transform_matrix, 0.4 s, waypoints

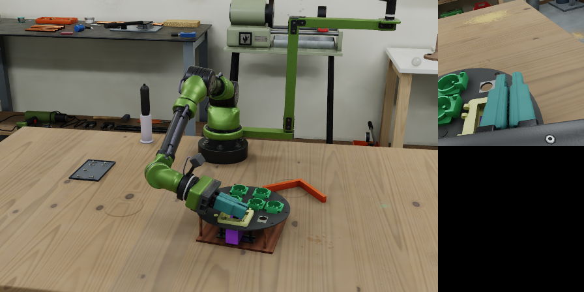R 580 125 860, 17 95 -28, 99 -17 2, 6. Camera 1726 242 1466, -92 -14 -36, -15 99 1
matrix: 0.033 0.985 0.169 0.580 0.275 -0.171 0.946 0.125 0.961 0.015 -0.277 0.860; gripper: 0.006

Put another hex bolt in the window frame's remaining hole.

matrix: 0.032 0.985 0.169 0.580 0.277 -0.171 0.945 0.124 0.960 0.017 -0.278 0.857; gripper: 0.007
